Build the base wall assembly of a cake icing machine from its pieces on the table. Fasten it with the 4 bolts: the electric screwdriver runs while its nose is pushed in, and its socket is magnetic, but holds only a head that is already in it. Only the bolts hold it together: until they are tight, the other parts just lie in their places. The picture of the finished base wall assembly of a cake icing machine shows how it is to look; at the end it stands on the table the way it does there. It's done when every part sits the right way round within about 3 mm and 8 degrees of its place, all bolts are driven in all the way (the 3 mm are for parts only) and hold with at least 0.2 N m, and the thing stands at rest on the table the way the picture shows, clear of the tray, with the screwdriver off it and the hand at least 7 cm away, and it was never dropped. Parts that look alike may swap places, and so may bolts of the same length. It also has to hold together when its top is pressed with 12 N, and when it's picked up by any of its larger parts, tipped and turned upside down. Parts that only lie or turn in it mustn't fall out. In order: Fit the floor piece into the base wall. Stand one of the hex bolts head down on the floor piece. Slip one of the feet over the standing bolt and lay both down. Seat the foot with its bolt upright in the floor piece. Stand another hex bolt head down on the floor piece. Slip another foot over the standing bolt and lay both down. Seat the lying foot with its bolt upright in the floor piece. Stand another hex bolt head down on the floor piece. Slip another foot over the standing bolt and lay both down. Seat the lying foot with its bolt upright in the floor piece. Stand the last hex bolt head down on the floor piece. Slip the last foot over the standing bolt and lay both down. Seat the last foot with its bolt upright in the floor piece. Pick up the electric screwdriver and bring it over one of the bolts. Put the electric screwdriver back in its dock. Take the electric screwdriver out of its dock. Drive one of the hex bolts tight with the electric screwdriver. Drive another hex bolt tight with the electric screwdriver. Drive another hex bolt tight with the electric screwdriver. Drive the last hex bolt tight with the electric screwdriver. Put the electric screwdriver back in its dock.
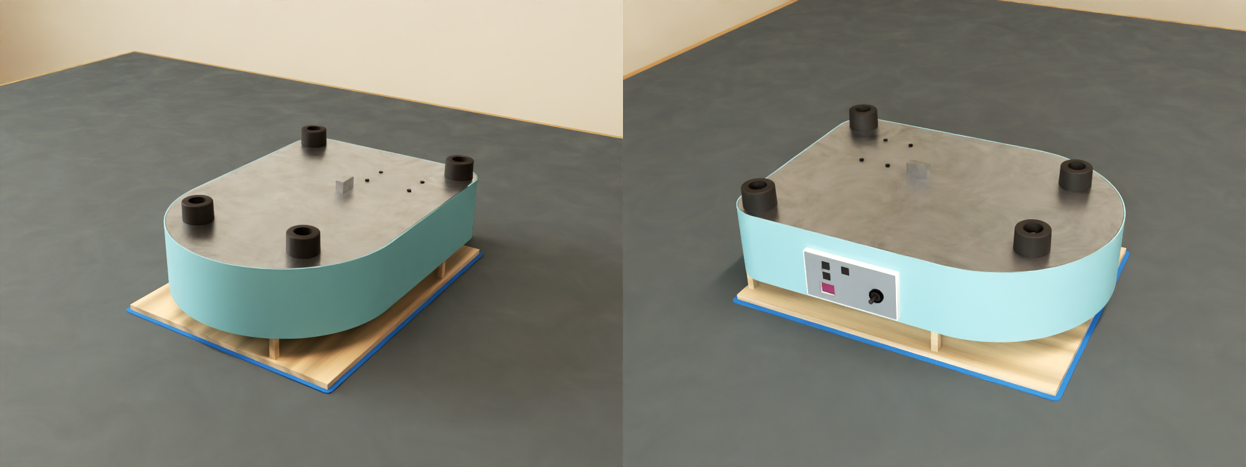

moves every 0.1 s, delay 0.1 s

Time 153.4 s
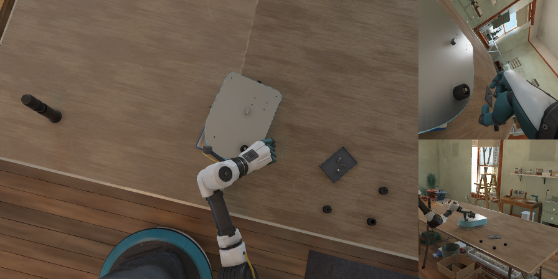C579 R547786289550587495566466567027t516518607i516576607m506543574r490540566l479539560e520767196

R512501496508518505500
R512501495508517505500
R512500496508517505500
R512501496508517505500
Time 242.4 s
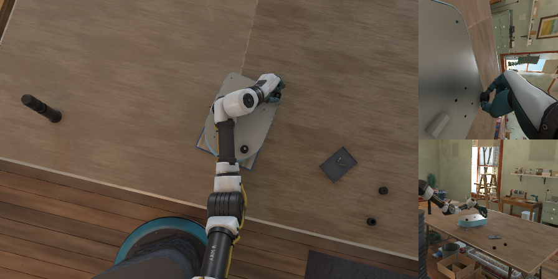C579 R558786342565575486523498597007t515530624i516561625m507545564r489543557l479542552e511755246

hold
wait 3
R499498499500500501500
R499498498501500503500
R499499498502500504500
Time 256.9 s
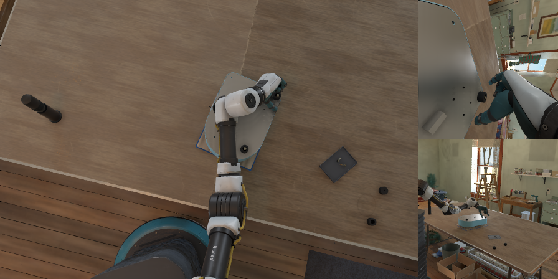C579 R558784342563577487523498597057t515497625i516595626m507544574r490540566l479539559e513755246

R521482493491495510500t500509493i500489488
R524488491490492512500t500510487i501489483
R522492489490490513500t501511484i501490488
R518493488490489513500t501511488i501490494
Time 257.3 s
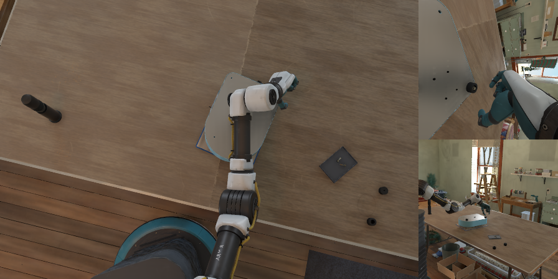C579 R565779339553583482514512598035t516511616i516579611m507544574r490540566l479539559e520750247

R514493487491487512500t501512494i501490499
R510494487492486512500t500510498i501488500
R508495487493485511500t501510499i501495500
R507495486493485511500i501495500
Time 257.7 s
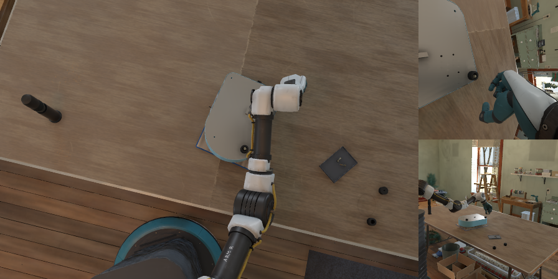C579 R571778334542588480493525596015t517524607i517566608m507544574r490540566l479539559e530744247

R505495485494484510500t501505500i500497500
R503495485495484510500t500498500i500498499
R501495484496483509500t500501498i501492497m500500499r500500499l500500499
R500496484497482508500t500508495i502488494m500500497r500500497l500500497
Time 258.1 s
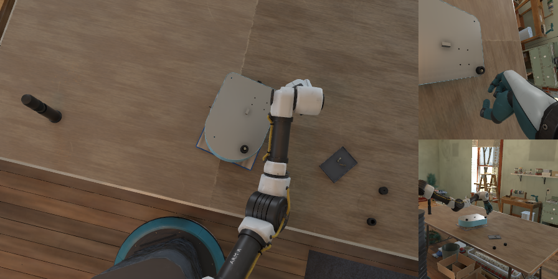C579 R572777329534592481468530590009t518528607i518563607m507544574r490540566l479539559e538739244

R500496483497482508500t501513494i503487493
R499498482497482508500t500500502i499506503m500500502r500500501l500500502
R498498481497482508500t500496503m500500502r500500503
R497499481498482507500t499494504m500500503
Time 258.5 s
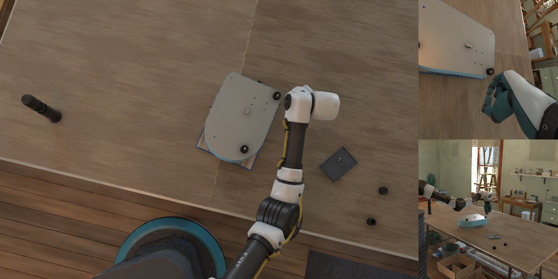C579 R572777323529595485443529577000t518536604i520556605m507543573r490540564l479539558e545736240

R497500480498482507500
R496502478498482507500t500499501
R495503477497482506500
R495504476497481506500
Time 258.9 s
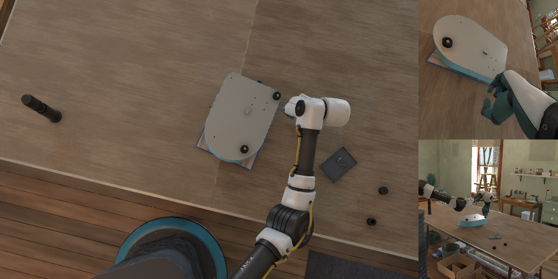C579 R571778317524597489425525562006t517532606i518562608m507543574r490540566l479539560e551734236

R494504476498481506500
R494505474498482507500
R494507471497482507500
R494508471496482506500
